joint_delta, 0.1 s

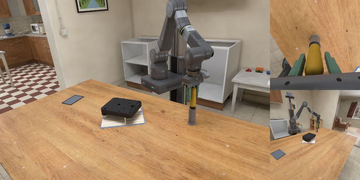R joints -76 46 72 1 62 -16, 256 537 169, -2 0 -100, 100 2 -2, 46. Torso joints 449. Base. Camera 969 1173 630, -45 -80 -40, -85 52 -8

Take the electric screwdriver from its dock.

R500500500500501500460 B500500500
